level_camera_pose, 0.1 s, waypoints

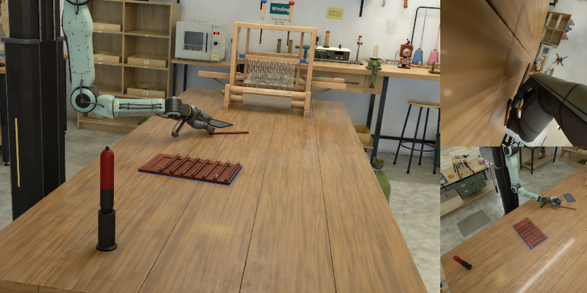R 13 546 2145, 90 41 18, -23 9 97, 0, tips 22 46 129, 25 66 131, 8 52 82, -14 50 73. Base. Camera 566, 2 28 96, 100 -7 0
R503637786590541518477509597000t500500500i500500500m500500500r500500500 B500500500

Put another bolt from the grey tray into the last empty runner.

R503637786591538518476511596000t500501499i499498498m500500501 B501500500
